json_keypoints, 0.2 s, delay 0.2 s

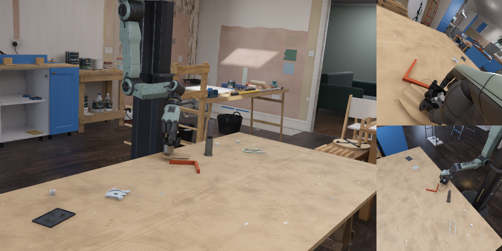R 198 453 107, 0 1 -100, 87 49 0, 40, tips 19 16 149, 19 97 150, 8 55 75, -13 52 68. Base. Camera 1678 1704 615, -77 -60 -22, -63 78 7
{"arm": {"points": [197.6, 452.3, 227.0, 171.4, 438.2, 106.9, 223.8, 467.5, 107.0], "thumb": [18.8, 16.5, 148.6], "index": [18.7, 96.6, 149.7], "middle": [8.3, 54.5, 75.2], "ring": [-13.3, 52.1, 67.8]}, "base": [0.0, 0.0, 0.000]}

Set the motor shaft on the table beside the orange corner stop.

{"arm": {"points": [203.0, 456.8, 212.2, 183.7, 446.1, 92.1, 223.1, 467.8, 92.3], "thumb": [20.5, 40.4, 144.7], "index": [22.4, 72.7, 145.8], "middle": [8.4, 53.9, 75.5], "ring": [-13.3, 51.5, 67.7]}, "base": [0.0, 0.0, -0.001]}
